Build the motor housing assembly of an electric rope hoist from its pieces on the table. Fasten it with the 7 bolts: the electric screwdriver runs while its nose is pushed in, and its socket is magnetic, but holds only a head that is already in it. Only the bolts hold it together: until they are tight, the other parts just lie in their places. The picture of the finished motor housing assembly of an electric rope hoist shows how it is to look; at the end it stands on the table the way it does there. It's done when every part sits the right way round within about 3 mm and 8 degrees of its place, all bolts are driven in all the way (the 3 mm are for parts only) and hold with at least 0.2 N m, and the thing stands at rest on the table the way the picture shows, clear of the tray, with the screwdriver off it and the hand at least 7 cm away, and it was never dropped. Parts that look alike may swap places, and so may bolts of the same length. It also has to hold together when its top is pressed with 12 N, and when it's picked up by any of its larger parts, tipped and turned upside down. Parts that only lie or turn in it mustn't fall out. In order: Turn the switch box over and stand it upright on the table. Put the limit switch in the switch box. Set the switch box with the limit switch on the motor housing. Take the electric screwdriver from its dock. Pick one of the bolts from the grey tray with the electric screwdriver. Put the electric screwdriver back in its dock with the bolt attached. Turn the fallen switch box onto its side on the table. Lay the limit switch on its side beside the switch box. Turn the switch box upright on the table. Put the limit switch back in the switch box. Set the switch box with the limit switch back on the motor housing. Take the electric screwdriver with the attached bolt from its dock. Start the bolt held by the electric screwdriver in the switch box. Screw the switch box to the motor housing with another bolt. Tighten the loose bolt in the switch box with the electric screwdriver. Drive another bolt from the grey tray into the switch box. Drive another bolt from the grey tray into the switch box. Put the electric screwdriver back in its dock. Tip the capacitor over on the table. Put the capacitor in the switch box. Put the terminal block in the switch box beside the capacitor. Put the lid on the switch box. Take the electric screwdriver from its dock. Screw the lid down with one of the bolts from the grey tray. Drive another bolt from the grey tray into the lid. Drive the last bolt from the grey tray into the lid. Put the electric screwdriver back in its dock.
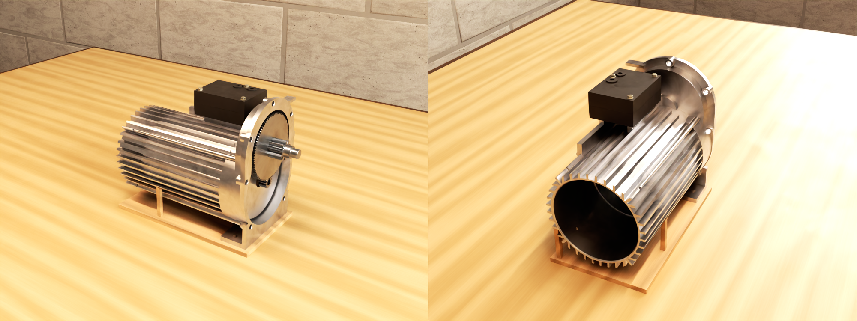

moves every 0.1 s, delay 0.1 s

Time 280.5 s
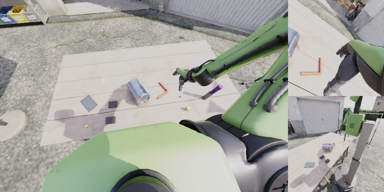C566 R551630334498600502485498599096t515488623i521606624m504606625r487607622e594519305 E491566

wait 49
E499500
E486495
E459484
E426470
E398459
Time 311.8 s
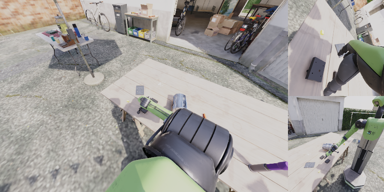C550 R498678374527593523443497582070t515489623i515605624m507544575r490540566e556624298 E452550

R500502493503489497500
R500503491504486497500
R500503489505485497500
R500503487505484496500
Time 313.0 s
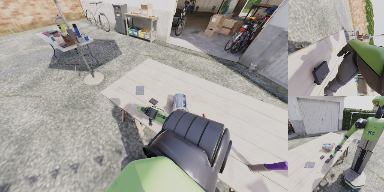C550 R498680360515581557405496531066t515492624i515602625m507544575r490540566e570620287 E452550

R500497483507485498500
R499496482507485498500
R499496481507485498500
R499495480508486499500
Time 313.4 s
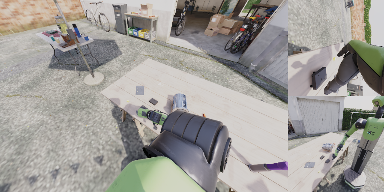C550 R497679353503574567400497508066t515492624i515602625m507544575r490540566e576617283 E452550

R498494480508486499500
R498494480508486500500
R499494483507489500500
R500494488505492500500
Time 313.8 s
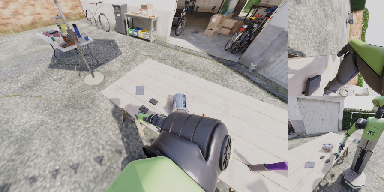C550 R496676345488565575401499486066t515492624i515602625m507544575r490540566e581614278 E452550

R500496493503495500500
hold
hold
hold
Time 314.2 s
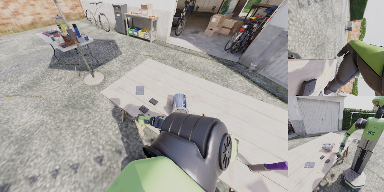C550 R496674341482561577403500478066t515492624i515602625m507544575r490540566e583612277 E452550

hold
B502500501
B509500504
R498499500 B518500508
R495499500501500500500 B527500513
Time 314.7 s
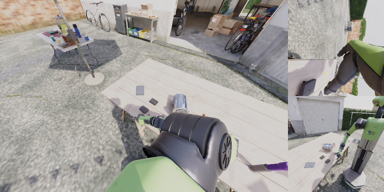C550 R495674342482561577403500478066t515492624i515602625m507544575r490540566e582612278 E452550

R493499500 B536501517
R494499500501499501500 B544501520
R495499500 B550501521
R497499499501500500500 B556501524
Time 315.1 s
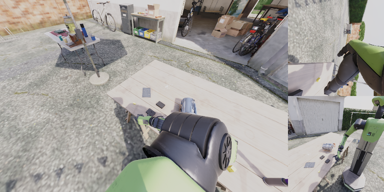C550 R494673341481559578403499477066t515492624i515602625m507544575r490540566e582613276 E452550

R497499499 B561502527
R497499500 B565502528
B567502528
B569502528
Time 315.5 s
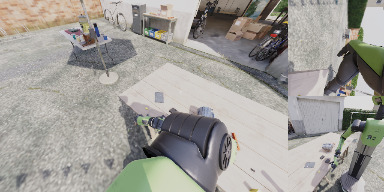C550 R493673340481559579403499477066t515492624i515602625m507544575r490540566e582614275 E452550

R499499499 B568502528
B567502528
B565502527
R500500500 B561502525
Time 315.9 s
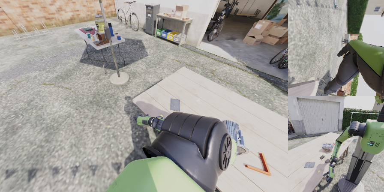C550 R493673340481559579403499477066t515492624i515602625m507544575r490540566e582614275 E452550

R501500500 B557501523
R502500500 B551501521
R503501499 B544501519
R503500499500500500500 B537501516
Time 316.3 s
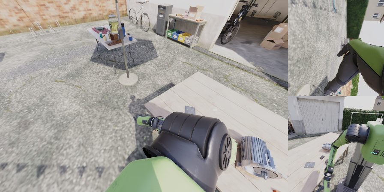C550 R493673340481559579403499477066t515492624i515602625m507544575r490540566e583614275 E452550

R503501500 B529501511
R504501500499500500500 B520501507
R505501500499501500500 B511500503
R506501500499501499500 B503500499
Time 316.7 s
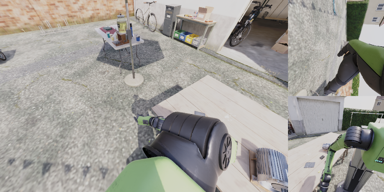C550 R495674341481560578403500477066t515492624i515602625m507544575r490540566e583613275 E452550

R506501500499501499500 B500500494
R506502501499501500500 B499500485
R506504503498501499500 B500500476
R507505504497501499500 B500500467
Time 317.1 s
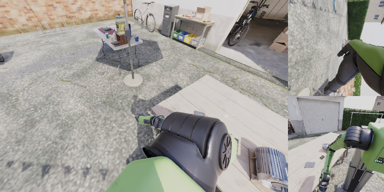C550 R496675342483561577402500478066t515492624i515602625m507544575r490540566e583612278 E452550

R508505504497501499500 B500500459
R509504503498502499500 B500500452
R509504503498502498500 B500500445
R508504503498502498500 B500500438
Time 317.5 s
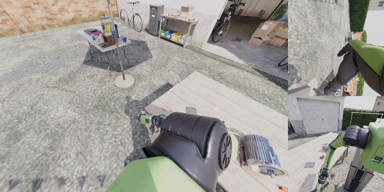C550 R500677343486565575402501480066t515492624i515602625m507544575r490540566e585610280 E452550

R507503502498501499500 B500500433
R507503502498501499500 B500500429
R506503502498502499500 B500500425
R505502501 B500500422
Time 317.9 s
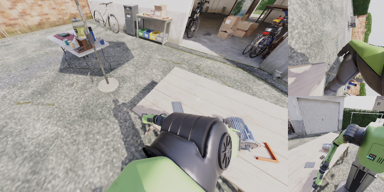C550 R504679344489567573402502482066t515492624i515602625m507544575r490540566e586608282 E452550

R504502501499501499500 B500500419
R503502501 B500500419
B500500419
R500500500 B500500420
